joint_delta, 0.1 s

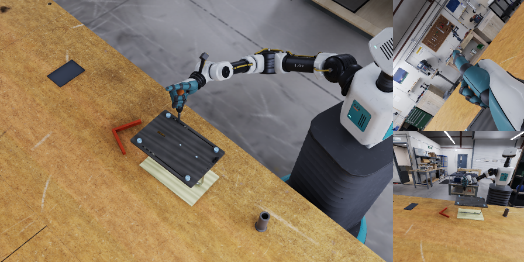R joints 24 56 101 92 -26 60, 611 -367 358, 49 87 5, 87 -49 4, 0, tips 63 96 79, 22 32 67, 5 30 66, -11 31 68, -28 39 72. Torso joints 287. Base. Camera 1193 520 1703, -35 -47 -81, -84 54 5

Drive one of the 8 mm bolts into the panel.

R497509499517506498500t501500500i500503495m500504494r500502496l500501499 B500500500
